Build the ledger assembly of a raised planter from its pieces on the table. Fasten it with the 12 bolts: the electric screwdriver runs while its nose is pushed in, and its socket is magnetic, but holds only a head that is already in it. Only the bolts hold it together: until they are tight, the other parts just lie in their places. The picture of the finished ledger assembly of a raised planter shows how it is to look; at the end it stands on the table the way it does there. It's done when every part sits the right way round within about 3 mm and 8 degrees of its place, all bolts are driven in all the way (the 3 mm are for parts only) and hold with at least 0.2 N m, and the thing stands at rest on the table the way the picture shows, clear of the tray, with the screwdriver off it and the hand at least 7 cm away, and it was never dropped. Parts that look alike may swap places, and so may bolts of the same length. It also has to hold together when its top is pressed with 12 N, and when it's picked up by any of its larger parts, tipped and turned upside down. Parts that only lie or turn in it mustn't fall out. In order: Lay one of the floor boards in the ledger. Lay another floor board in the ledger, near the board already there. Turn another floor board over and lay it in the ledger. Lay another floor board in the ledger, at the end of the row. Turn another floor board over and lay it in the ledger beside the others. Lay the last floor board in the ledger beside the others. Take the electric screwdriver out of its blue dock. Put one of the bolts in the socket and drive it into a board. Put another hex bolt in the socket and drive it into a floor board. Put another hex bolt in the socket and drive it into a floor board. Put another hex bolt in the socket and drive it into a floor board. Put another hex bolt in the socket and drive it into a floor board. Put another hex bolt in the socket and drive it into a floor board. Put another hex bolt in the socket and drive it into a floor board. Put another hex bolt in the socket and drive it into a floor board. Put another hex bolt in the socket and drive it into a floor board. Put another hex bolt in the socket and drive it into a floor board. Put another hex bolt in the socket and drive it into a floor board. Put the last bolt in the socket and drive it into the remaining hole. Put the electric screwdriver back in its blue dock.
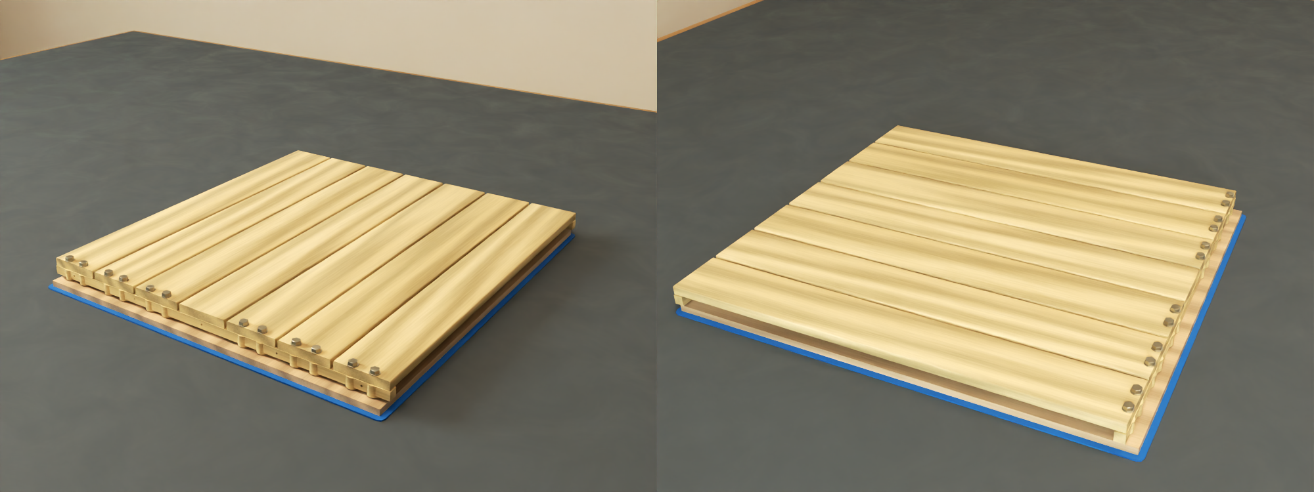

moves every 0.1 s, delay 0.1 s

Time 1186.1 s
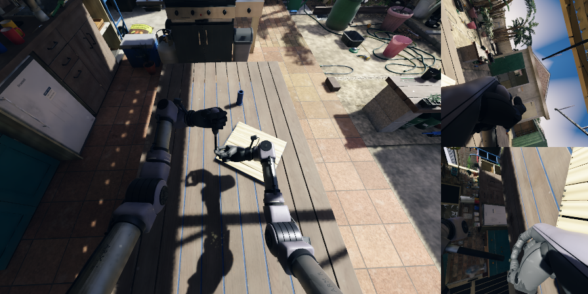C560 R496657329410480462458564565000t517540608i521552609m505544567r488541559l473539553e550642248 L506606335555462426418488445000t535438603i521464570m505465569r489469564l474468558e451615275 E500560

R509510487498499499500t500503499 L499485506500493502500i499492486m502492489r500487491l500491491
R514517479496499498500 L499476508501489504500i499492486m502492489r500487491l500491491
R515518476496499498500 L499470510501487505500i499492486m502492489r500487491l500491491
R512514481497499498500 L500470511500486505500i499492486m502492489r500487491l500491491
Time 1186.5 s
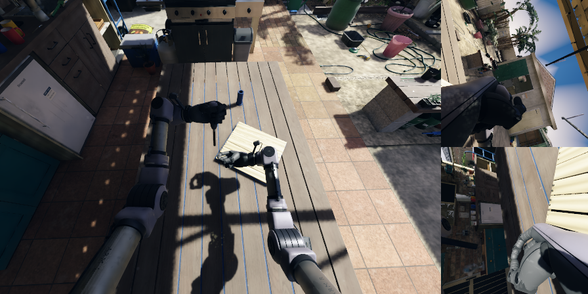C560 R501663321410480462459568561000t516540608i521552609m505544567r488541559l473539553e553646241 L506597339567465435427484433000t535438603i521464570m505465569r489469564l474468558e450620272 E500560

R506507491 L500472510500487505500i499492486m502492489r500487491l500491491
L500478507500490504500i499492486m502492489r500487491l500491491
L500488504i499492486m502492489r500487491l500491491
L500497501500498500500i499492486m502492489r500487491l500491491
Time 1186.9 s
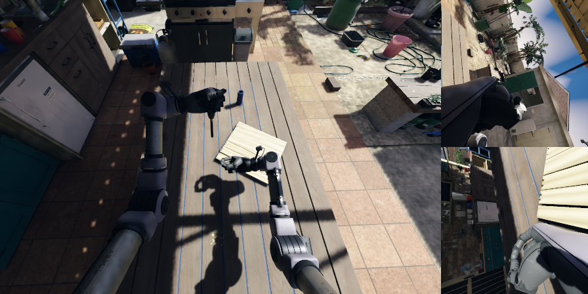C560 R503665319410481462460569560000t516540608i521552609m505544567r488541559l473539553e554647239 L506589342578470445438480424000t535438603i521464570m505465569r489469564l474468558e450622270 E500560

Li499492486m502492489r500487491l500491491
Li499492486m502492489r500487491l500491491
Li499492486m502492489r500487491l500491491
Li499492486m502492489r500487491l500491491
Li499492486m502492489r500487491l500491491
Li499492486m502492489r500487491l500491491
Li499492486m502492489r500487491l500491491
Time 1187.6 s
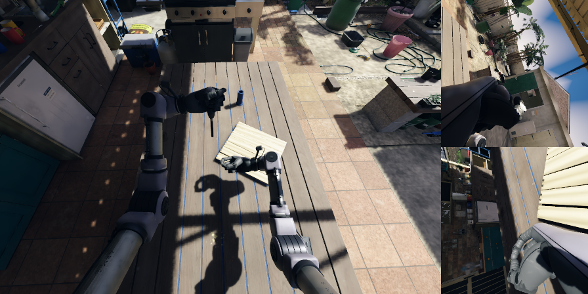C560 R503665319410481462460569560000t516540608i521552609m505544567r488541559l473539553e554647239 L506588342578469446439480423000t535438603i521464570m505465569r489469564l474468558e450623270 E500560

Li499492486m502492489r500487491l500491491
Li499492486m502492489r500487491l500491491
Li499492486m502492489r500487491l500491491
Li499492486m502492489r500487491l500491491
Li499492486m502492489r500487491l500491491
Li499492486m502492489r500487491l500491491
Li499492486m502492489r500487491l500491491
Li499492486m502492489r500487491l500491491
Li499492486m502492489r500487491l500491491
Li499492486m502492489r500487491l500491491
Ri500496497 Li499492486m502492489r500487491l500491491
Li499492486m502492489r500487491l500491491
Li499492486m502492489r500487491l500491491
Li499492486m502492489r500487491l500491491
Li499492486m502492489r500487491l500491491
Li499492486m502492489r500487491l500491491
Li499492486m502492489r500487491l500491491
Li499492486m502492489r500487491l500491491
Li499492486m502492489r500487491l500491491
Li499492486m502492489r500487491l500491491
Li499492486m502492489r500487491l500491491
Li499492486m502492489r500487491l500491491
Li499492486m502492489r500487491l500491491
Li499492486m502492489r500487491l500491491
Li499492486m502492489r500487491l500491491
Li499492486m502492489r500487491l500491491
Li499492486m502492489r500487491l500491491
Li499492486m502492489r500487491l500491491
Li499492486m502492489r500487491l500491491
Li499492486m502492489r500487491l500491491
Li499492486m502492489r500487491l500491491
Li499492486m502492489r500487491l500491491
Li499492486m502492489r500487491l500491491
Li499492486m502492489r500487491l500491491
Li499492486m502492489r500487492l500491491
Li499492486m502492489r500487492l500491491
Li499492486m502492489r500487491l500491491
Li499492486m502492489r500487491l500491491
Li499492486m502492489r500487491l500491491
Li499492486m502492489r500487491l500491491
Li499492486m502492489r500487491l500491491
Li499492486m502492489r500487491l500491491
Li499492486m502492489r500487491l500491491
Li499492486m502492489r500487491l500491491
Li499492486m502492489r500487491l500491491
Li499492486m502492489r500487491l500491491
Li499492486m502492489r500487491l500491491
Li499492486m502492489r500487491l500491491
Li499492486m502492489r500487491l500491491
Li499492486m502492489r500487491l500491491
Li499492486m502492489r500487491l500491491
Li499492486m502492489r500487491l500491491
Li499492486m502492489r500487491l500491491
Li499492486m502492489r500487491l500491491
Li499492486m502492489r500487491l500491491
Li499492486m502492489r500487491l500491491
R499499502 L500502499500502500500i499492486m502492489r500487491l500491491
R494495509501500501500 L500512496500507498500i499492486m502492489r500487491l500491491
R488490517502500501500 L500522493500512496500i499492486m502492489r500487491l500491491
